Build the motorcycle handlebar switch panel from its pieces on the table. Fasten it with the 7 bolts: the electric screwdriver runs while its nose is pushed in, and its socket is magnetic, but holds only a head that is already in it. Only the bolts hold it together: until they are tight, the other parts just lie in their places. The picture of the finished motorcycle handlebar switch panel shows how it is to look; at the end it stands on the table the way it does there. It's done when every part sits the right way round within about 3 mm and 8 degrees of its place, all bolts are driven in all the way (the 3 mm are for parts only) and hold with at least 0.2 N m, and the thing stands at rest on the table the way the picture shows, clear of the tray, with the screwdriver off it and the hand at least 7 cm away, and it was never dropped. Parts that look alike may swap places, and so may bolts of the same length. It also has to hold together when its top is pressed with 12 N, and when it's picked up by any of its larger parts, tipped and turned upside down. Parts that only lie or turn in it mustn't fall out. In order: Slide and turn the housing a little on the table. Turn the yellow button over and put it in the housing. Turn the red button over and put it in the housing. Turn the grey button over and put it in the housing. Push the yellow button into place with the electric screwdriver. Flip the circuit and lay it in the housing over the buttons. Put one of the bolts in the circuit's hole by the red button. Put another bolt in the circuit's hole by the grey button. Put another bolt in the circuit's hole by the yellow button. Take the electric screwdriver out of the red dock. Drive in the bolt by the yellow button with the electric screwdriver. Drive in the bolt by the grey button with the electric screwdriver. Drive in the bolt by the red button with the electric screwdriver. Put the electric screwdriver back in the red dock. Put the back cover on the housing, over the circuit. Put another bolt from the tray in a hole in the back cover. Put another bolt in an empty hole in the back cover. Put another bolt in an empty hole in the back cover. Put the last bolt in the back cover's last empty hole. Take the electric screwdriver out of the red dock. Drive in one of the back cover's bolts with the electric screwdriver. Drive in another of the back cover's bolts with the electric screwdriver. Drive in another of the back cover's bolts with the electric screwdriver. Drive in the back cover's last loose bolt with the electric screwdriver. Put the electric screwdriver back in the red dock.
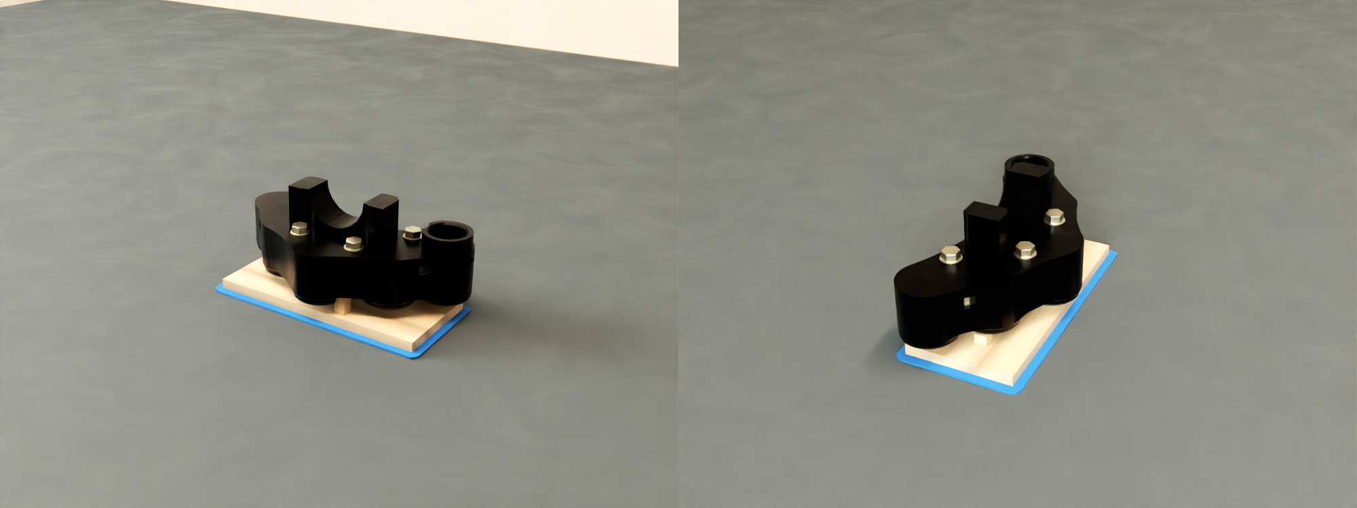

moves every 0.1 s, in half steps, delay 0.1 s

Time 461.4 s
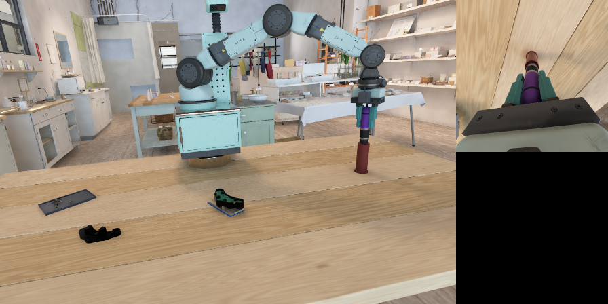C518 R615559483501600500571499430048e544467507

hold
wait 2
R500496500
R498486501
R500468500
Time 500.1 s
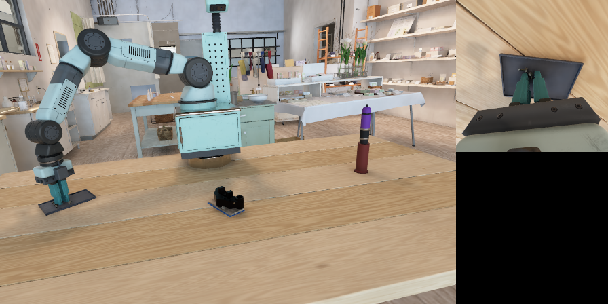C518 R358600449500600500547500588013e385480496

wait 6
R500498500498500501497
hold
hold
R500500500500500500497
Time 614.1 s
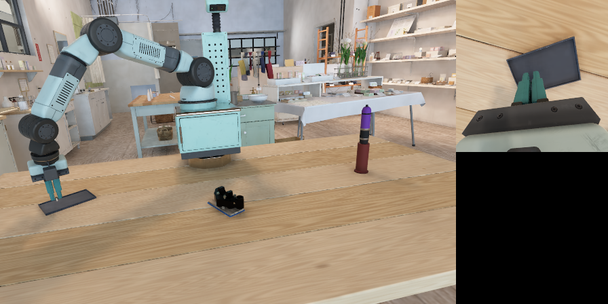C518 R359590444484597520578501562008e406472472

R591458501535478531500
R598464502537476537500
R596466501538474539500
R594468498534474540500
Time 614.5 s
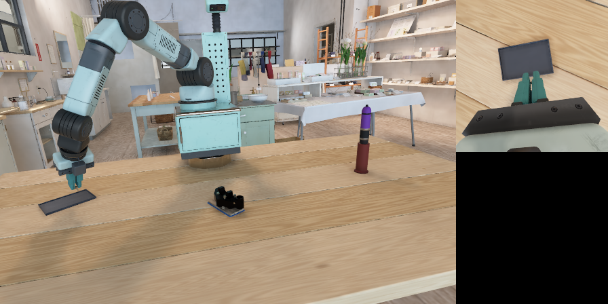C518 R379582444457583537566501575008e436466456

R597468494532472541500
R600468495528470541500
R602472496525466539500
R605476498521462539500e659528501
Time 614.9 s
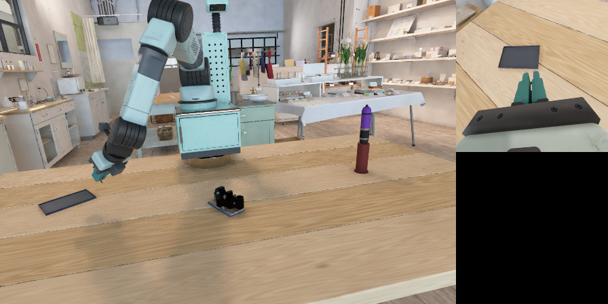C518 R399576443428558538548501588008e470471449

R606480499515458537500
R608484501512454534500
R611486502509450531500
R608490501504446526500
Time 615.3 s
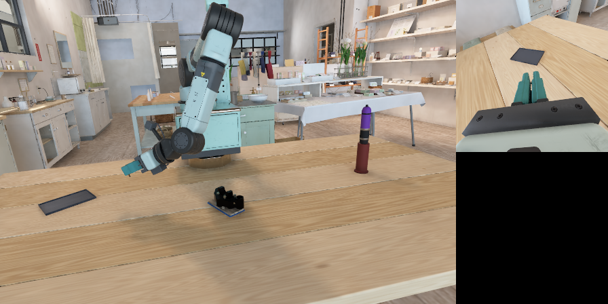C518 R422572443408535515517501599008e503477455

R610492500502442525500
R611496502498438522500
R607500503496438517500
R612504508495434515500
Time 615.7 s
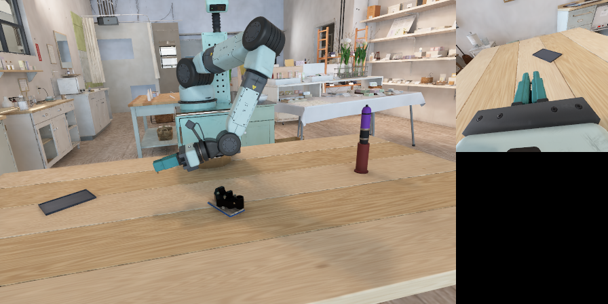C518 R447571443407519468468501595008e533486475

R610506509495434513500
R613506507494432511500
R611506506495436509500
R612508508494436507500
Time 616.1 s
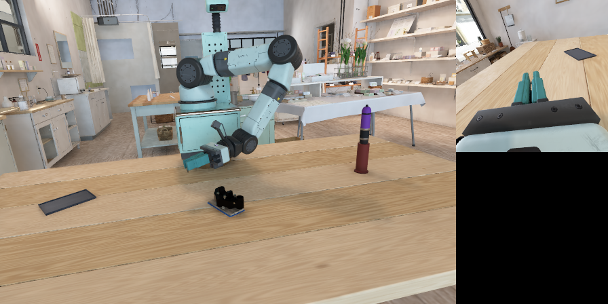C518 R471572444431510428428500569008e551497501

R607510508492438506500
R593514505492444506500
R575520499493454503500
R549530488494468502500
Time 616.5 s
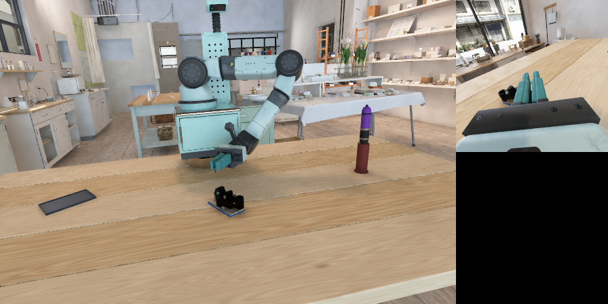C518 R487575445459505409409501541008e556508521

R525538481496480502500
R508532482
R499520487
R498508494
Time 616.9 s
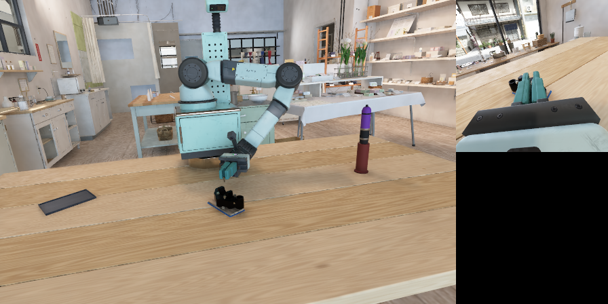C518 R490581441467503406406501533008e555516522

R499504498
hold
hold
hold
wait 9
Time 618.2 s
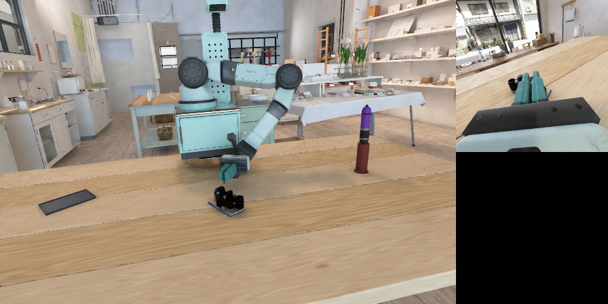C518 R490582441467503406406501533008e555517521

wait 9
R498500494500498500500
R496502484
R493504479
R493508479
R494510485
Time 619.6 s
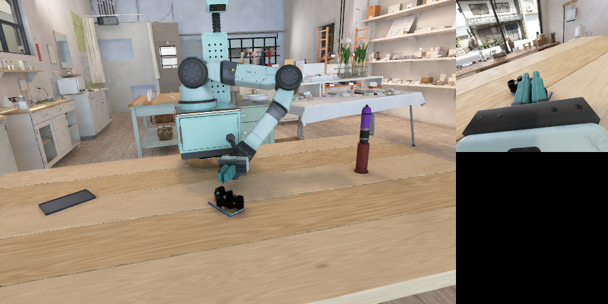C518 R489583437468503405405501532008e555519519

R496512491
R498510496
R500508500
hold
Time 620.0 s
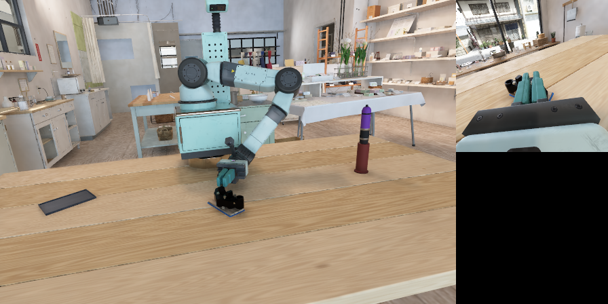C518 R489585436468503405405501532008e554521518

hold
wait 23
R500502500
hold
R501504502
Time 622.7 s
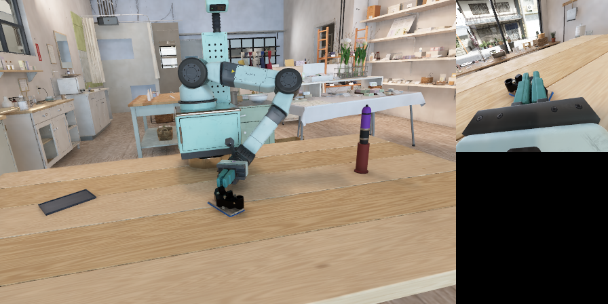C518 R489585436468503405405501532008e554521518

R501504502
R500504500
hold
R500504500
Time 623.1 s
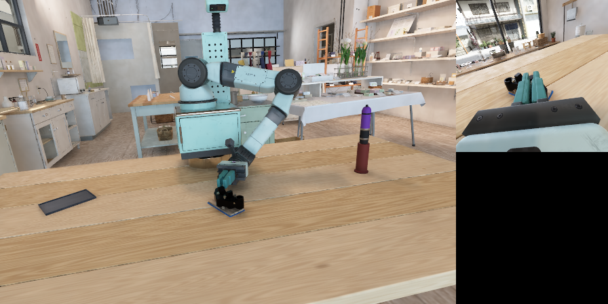C518 R489586437468503405405501532008e554522518

hold
R500504500
R500504500
R500506500
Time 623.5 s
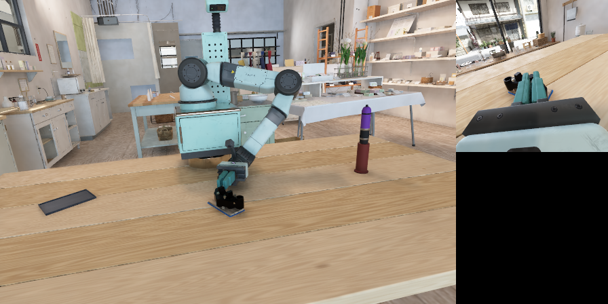C518 R489587437468503405405501532008e554522517

hold
R498502501
hold
hold
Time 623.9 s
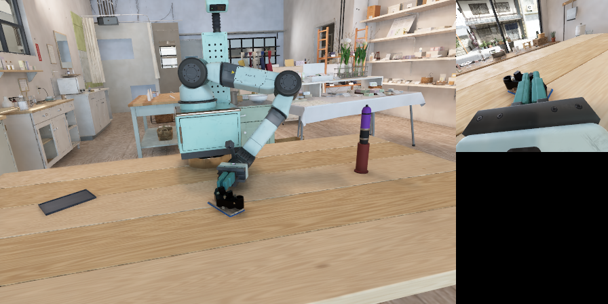C518 R489587437468503405405501532008e554523517

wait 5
R502502499
R502502499502502499500
R502502499
R500502500500500500500
hold
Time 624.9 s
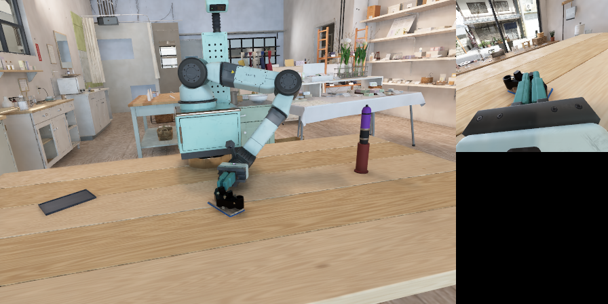C518 R489587437467503406406501533008e554522517

hold
hold
hold
R499502498
hold
R500502500
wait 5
Re496486469
hold
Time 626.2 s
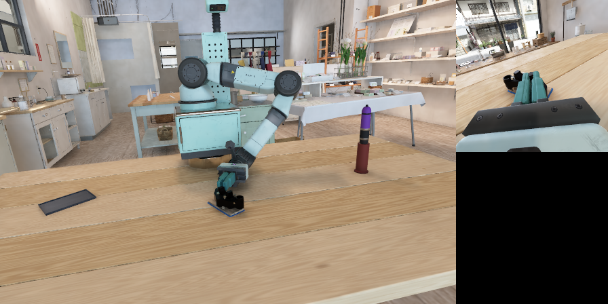C518 R489588437467503405405500533008e553522515

R500502500502500499505
hold
hold
hold
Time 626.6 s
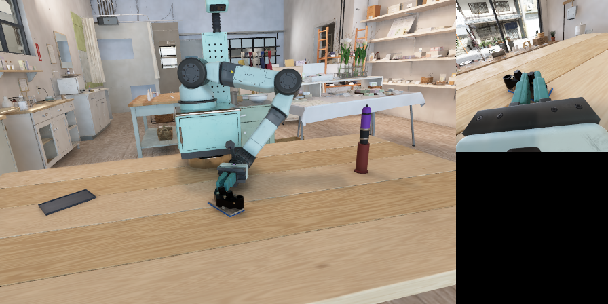C518 R489588437468504405405501532013e553521513

R498498501
R500492504
R505486511
R509482522
R511484526
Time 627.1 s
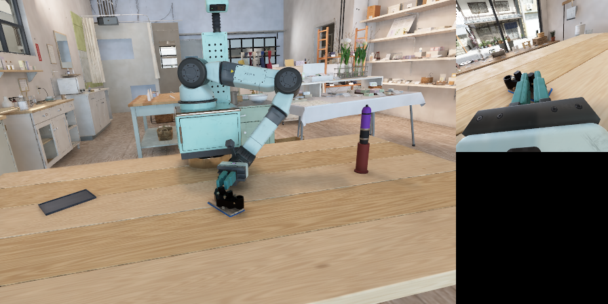C518 R489586438467504406405500533013e554518515

R507490523
R504494514
R503498507
hold
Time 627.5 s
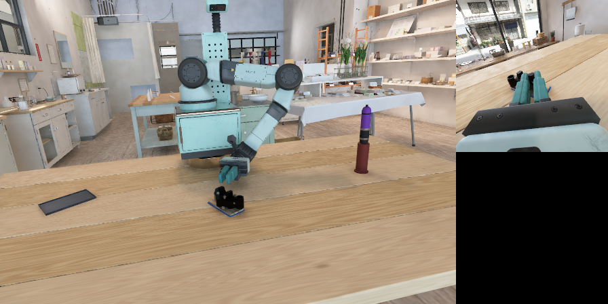C518 R491584442468504406405501533013e555516518

R500500500
hold
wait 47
R502496499500500500540
R504484500500502500540
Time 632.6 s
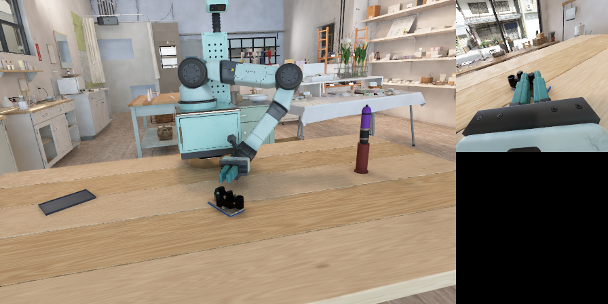C518 R491584442467504406405501533013e555516518

R513468505504504498540
R536458513513508495536
R560452520522514491500
R578452526528518489500
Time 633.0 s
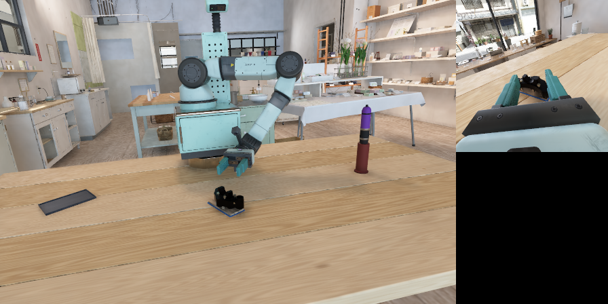C518 R498576445462513408408501538060e555497518

R582456526530520488500
R587458527529520486500
R590454530530520483500
R585454534528520484500
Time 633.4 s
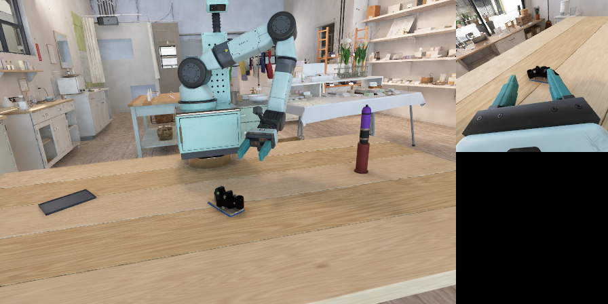C518 R516567451452536420414501551060e546466517

R585454534527520482500
R592456533528520480500
R595458532528520480500
R596462534528520480500
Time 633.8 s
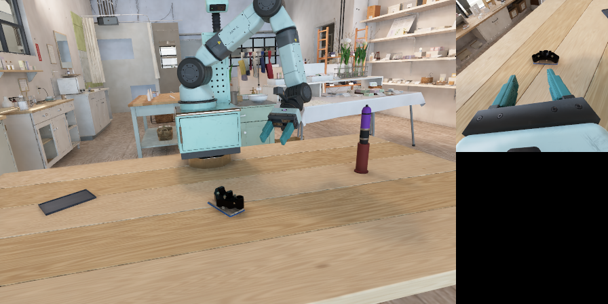C518 R535557458449558436422501563060e535449513

R594466533526520479500
R597464531525522477500
R599464530524522475500
R603464533523522473500
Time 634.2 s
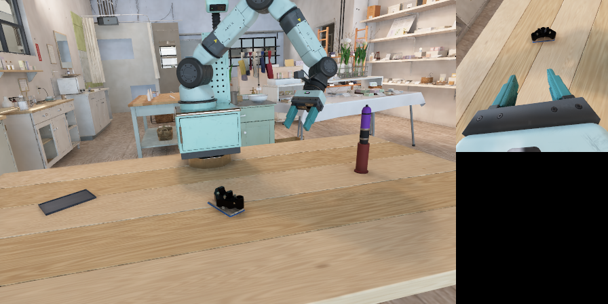C518 R558548465453578458434501575060e530445509

R603466535523520473500
R601468534523520473500
R603470533521522472500
R605470534520522470500
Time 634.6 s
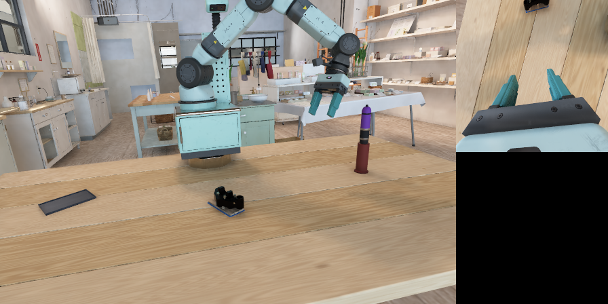C518 R577542472464590476445501584060e530447505

R605472534519522468500
R606472532517522469500
R602474531516522470500
R589480528514518470500
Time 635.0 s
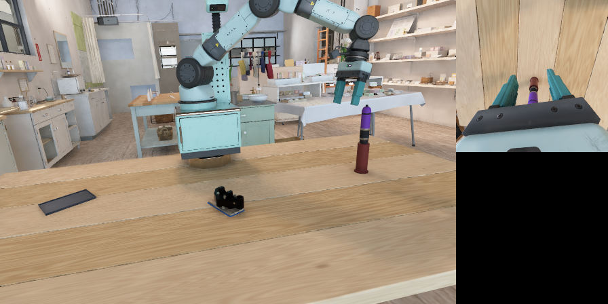C518 R599535478482598492458500591060e534453503

R579482524511516474500
R564486519507512480500
R550492516506510484500
R534498508504506490500
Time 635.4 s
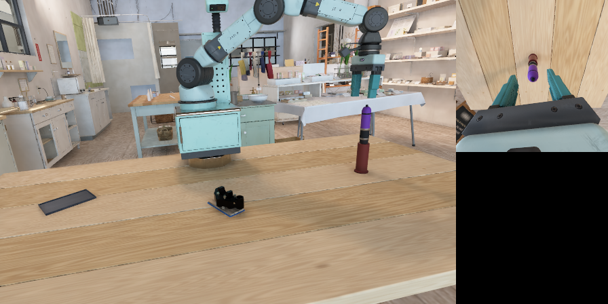C518 R614532483498600499468500595060e537457503

R519504503502504495500
hold
hold
hold
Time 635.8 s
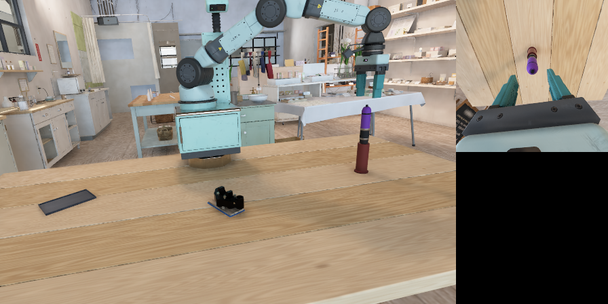C518 R616533483500600500469500595060e538458502

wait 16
R500506500
R501518502
R499534503499500498500
R500546504
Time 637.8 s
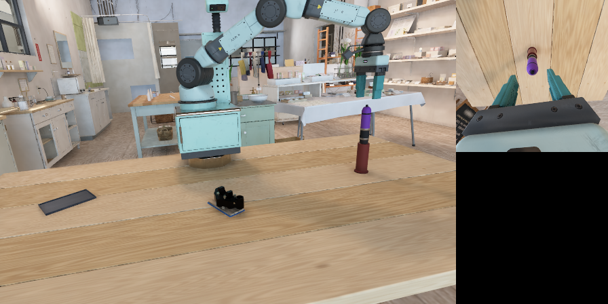C518 R616536483500600500469500595060e538459502

R499556503
R501560502
R502562499
R502556499
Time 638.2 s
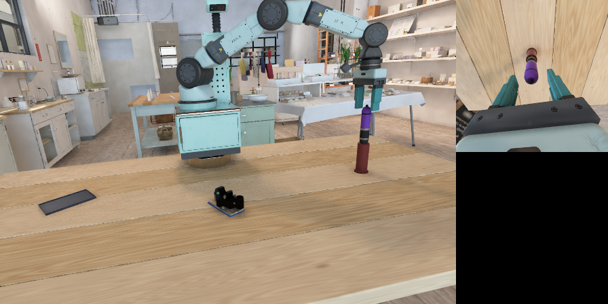C518 R616548484501600500469501595060e540463501

R500548500
R502538499
R499532498
R499520498
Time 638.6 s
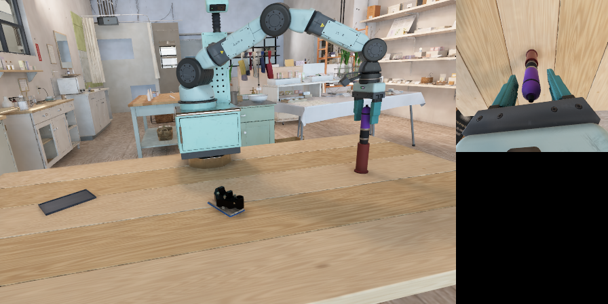C518 R616556483500600500469501595060e542467501

R500510500
R500504500
hold
R500500500
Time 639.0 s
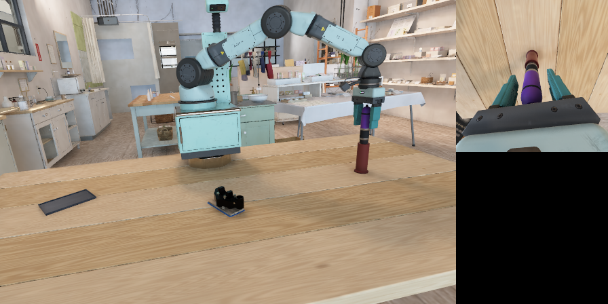C518 R616558483501600499469501595060e542467500

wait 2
R500500500500500500460
R500500500500500500460
R500500500500500500460
R500500500500500500460
R500500500500500500460
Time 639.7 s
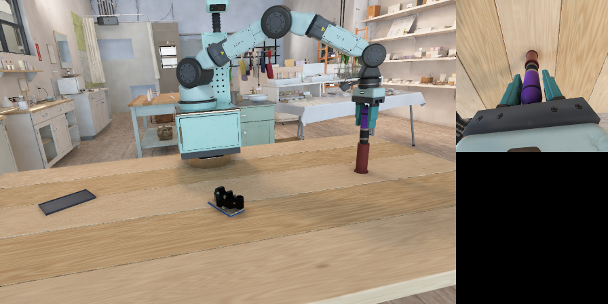C518 R616558483501600499469501595030e542467500

R500500500500500500470
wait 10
R500498500
R500486500
R499470498
R500442500
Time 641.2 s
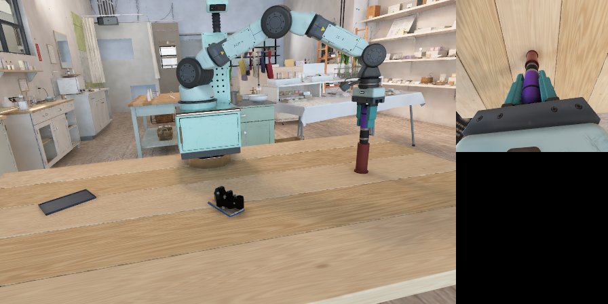C518 R616557483501600499469501595030e541466501

R498418501
R501404502
R503404501
R501406502
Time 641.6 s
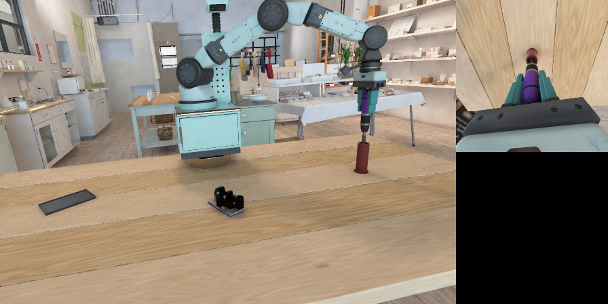C518 R616540483501600499469501595030e538459502

R494414500
R467432488
R435458475
R412482465
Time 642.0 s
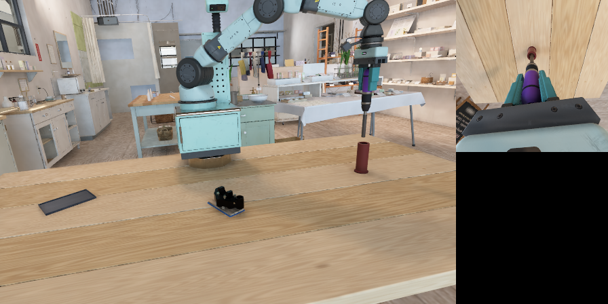C518 R611525482501600499469501595030e531449502

R404498466
R400504463
R401502461
R396500459501500502500
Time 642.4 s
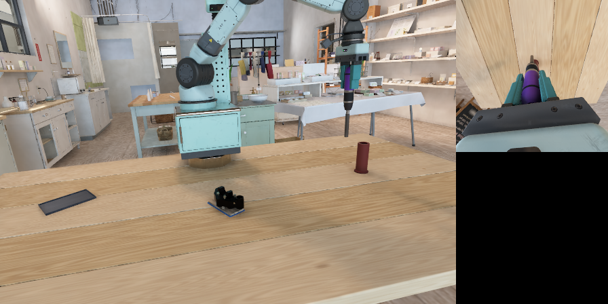C518 R592524475501600499469501595030e516437500

R397498460
R399500460
R396504459
R400508462
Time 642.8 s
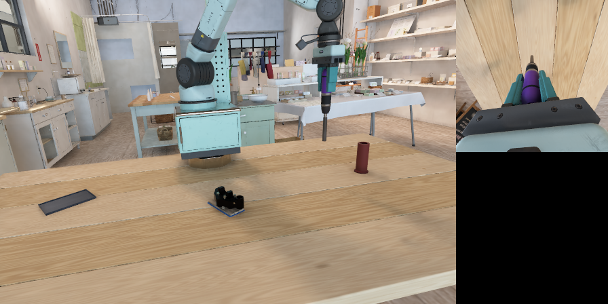C518 R570525467501600500469500595030e502429499

R400508463
R401506465
R397506465e455478512
R394508464
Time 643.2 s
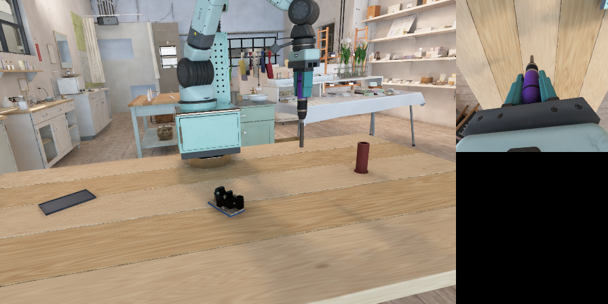C518 R549527459501600500469500595030e492424500

R396508463
R398510462
R400512463
R399514460
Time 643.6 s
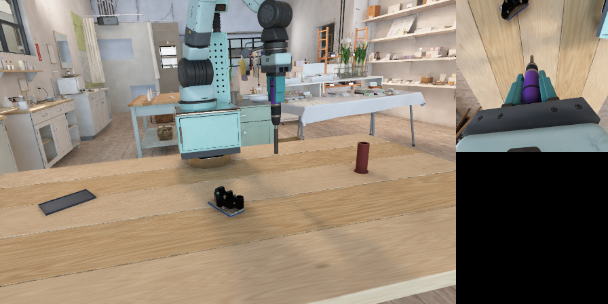C518 R528529452501600500469500595030e483421501

R403510460
R403510460
R404512462
R410518466
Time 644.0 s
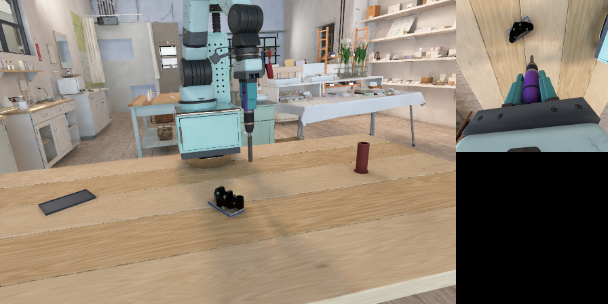C518 R507532444501600500469500595030e476421499

R421522470
R441528479
R462532486
R484528494
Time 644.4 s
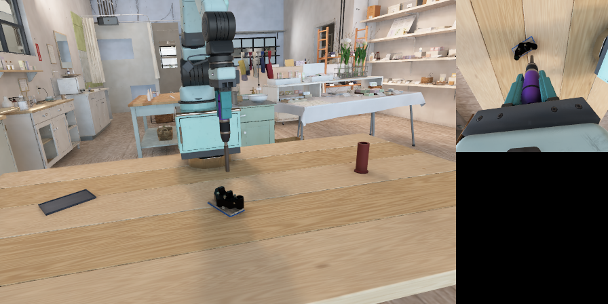C518 R492538439500600500469500595030e472423494

R495518498
R500508500
hold
hold
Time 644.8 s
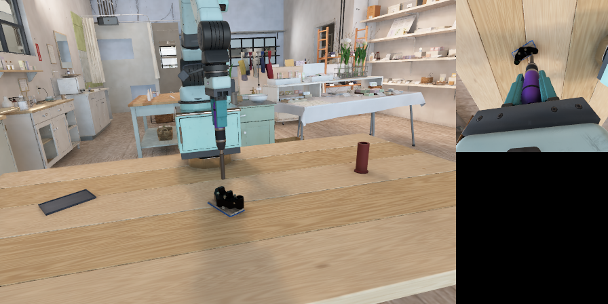C518 R491541438500600500469500595030e472424492

hold
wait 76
R497504499
R493510499
R491516499
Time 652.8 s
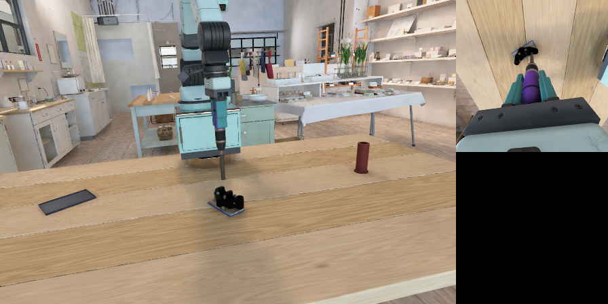C518 R490542438500600500469500595030e472424491

R496518500
R497518499
R500516500
R500512500
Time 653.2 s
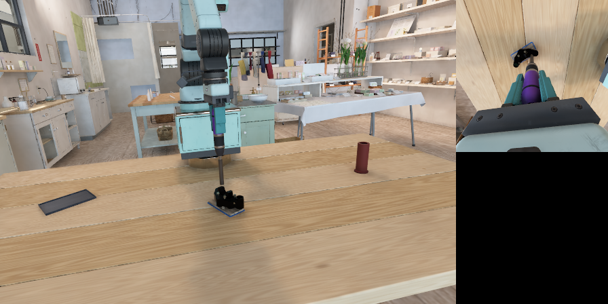C518 R489546438500600500469500595030e473426488

R501508502
hold
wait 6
R499500498
hold
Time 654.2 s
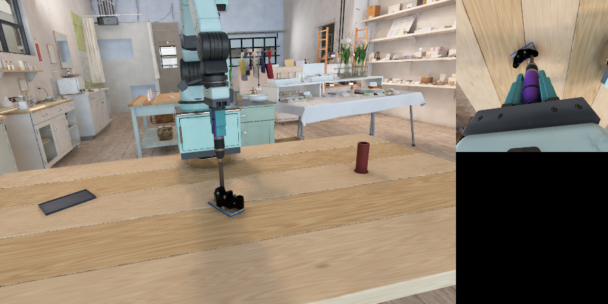C518 R489548438500600500469500595030e473426488

R498502496
R499502498
R500504500
R502502499
